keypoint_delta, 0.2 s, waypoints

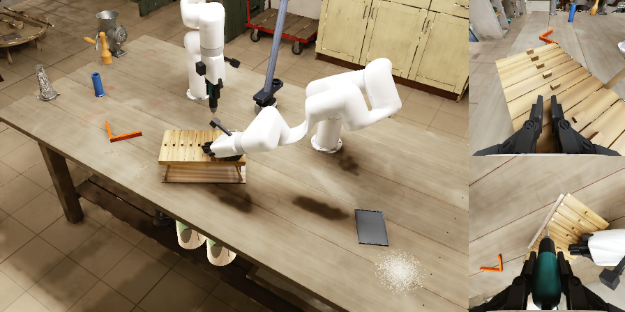R -73 829 1319, 0 100 -1, 52 -1 -85, 31. L -85 986 1189, -75 49 45, 51 0 86, 12. Camera 1126, 0 65 76, 100 0 0

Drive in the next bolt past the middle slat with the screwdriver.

R500498499516500475484500528 L501504500503501504498502497
